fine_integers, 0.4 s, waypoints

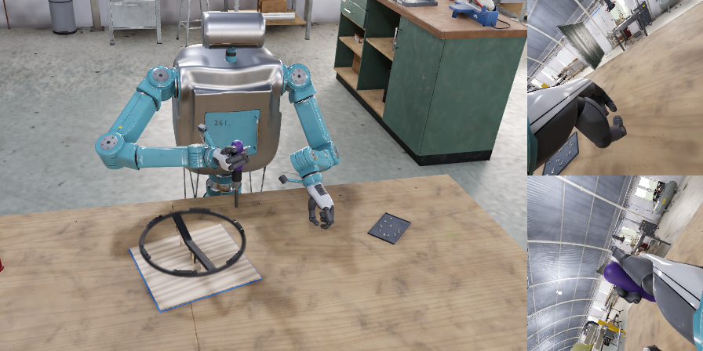R 560 -16 352, 23 89 40, 97 -24 -4, 0, tips 64 97 78, 21 30 79, 5 27 65. L 594 196 77, 23 -3 -97, -89 -42 -20, 4, tips 18 -34 106, 18 -61 108, 6 -44 74. Base. Camera 1866 -349 1093, -82 23 -52, 24 97 5
56005,-1551,35203,-10568,-7802,-15552,0,6427,9669,7806,2061,3007,7893,504,2730,6476,59406,19612,7718,-25460,16369,-3247,352,1760,-3359,10634,1800,-6062,10784,627,-4360,7408,0,0,0

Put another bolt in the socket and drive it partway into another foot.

55980,-1502,35199,-10725,-7883,-15434,0,6423,9530,8014,2173,3078,6569,566,3282,5718,57209,28361,6492,-27889,12250,-2015,351,1758,-3334,10716,1813,-6097,10826,618,-4394,7342,-12,-46,6
